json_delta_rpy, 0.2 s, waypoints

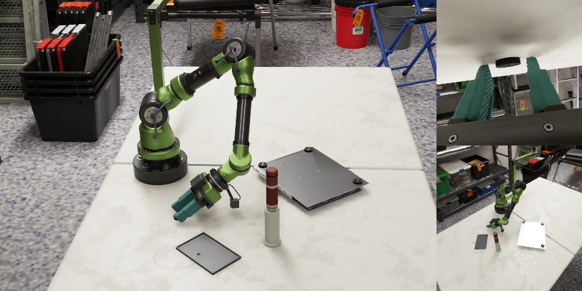R 102 -250 20, -76 -30 -57, 37 -93 0, 40. Camera 422 -1718 1019, -12 87 -47, 99 11 -4

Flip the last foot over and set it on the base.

{"arm": {"position": {"x": -0.2, "y": -0.8, "z": -1.6}, "rotation": {"roll": -0.1, "pitch": -0.2, "yaw": 0.0}}}
